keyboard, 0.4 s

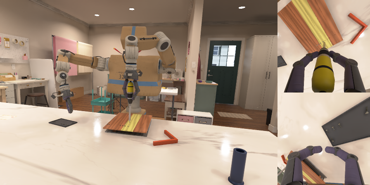R -408 306 1001, 31 92 -23, -47 36 81, 6, tips 0 -12 130, 0 11 130. L -40 168 899, 0 100 3, 78 2 -63, 25, tips 0 22 145, 0 -20 146. Base. Camera 378, 1 16 99, 100 -4 0

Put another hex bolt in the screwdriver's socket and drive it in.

R> a42 f32 w1 i1 q32 j19 x1 L> x15
